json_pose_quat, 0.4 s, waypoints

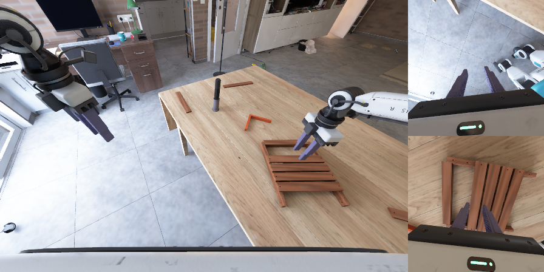R 467 -412 83, -7 0 -100, -100 -1 7, 40. L 425 316 258, 0 0 -100, -49 -87 0, 50. Base. Head 0 50. Camera 147 0 576, 64 0 -77, 0 -100 0
{"right": {"position": [0.467, -0.412, 0.083], "rotation": [0.024, 0.711, -0.703, -0.027], "gripper": 0.040}, "left": {"position": [0.425, 0.316, 0.258], "rotation": [0.002, 0.968, -0.252, 0.000], "gripper": 0.050}, "base": [0.000, 0.000, 0.000], "head": [-0.001, 0.873]}

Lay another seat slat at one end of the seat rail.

{"right": {"position": [0.465, -0.409, 0.096], "rotation": [0.001, 0.711, -0.703, -0.002], "gripper": 0.050}}
